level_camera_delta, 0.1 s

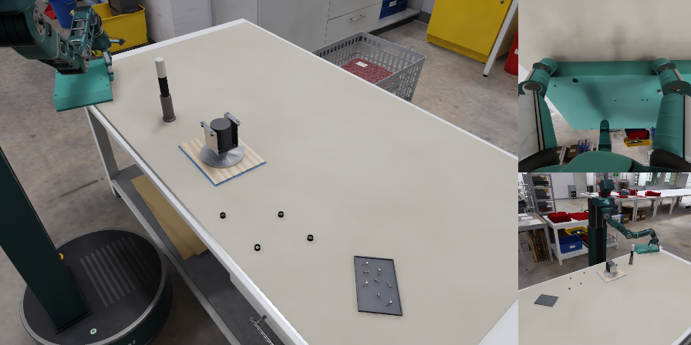R -643 767 1480, -18 98 -6, -20 -10 -97, 148, tips 0 -84 153, 73 42 153, -73 42 152. Base. Camera 813, 0 67 74, 100 -1 0

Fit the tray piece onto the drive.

R500496499500501500500t500500499i497498502m500500500
